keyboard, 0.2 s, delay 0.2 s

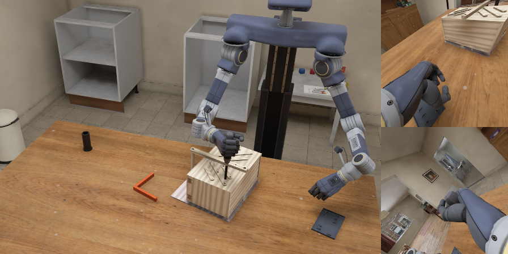R 223 856 1247, 96 -5 -26, -26 -12 -96, 0, tips 35 64 103, 20 38 68, 5 36 68, -9 33 63, -22 31 61. L 548 1142 1303, -21 91 37, 87 0 49, 4, tips 18 -33 106, 18 -61 108, 7 -44 74, -10 -41 66, -22 -39 59. Base. Camera 1230, 1 53 85, 100 -2 0

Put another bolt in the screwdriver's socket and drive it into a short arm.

R> d8 r1 w20 i1 q6 j7 middle 1 0 0
